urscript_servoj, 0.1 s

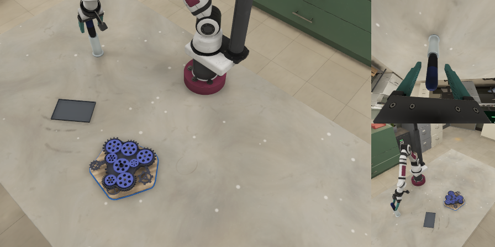R joints 53 28 106 -52 40 74, 207 -423 154, -12 -46 -88, 97 -26 0, 62. Camera 731 574 1024, -42 -39 -82, -68 73 0
servoj([0.9188, 0.4887, 1.8493, -0.9059, 0.7045, 1.2938])
rq_move(58)

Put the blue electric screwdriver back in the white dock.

servoj([0.8972, 0.4052, 1.8364, -0.8537, 0.8081, 1.1830])
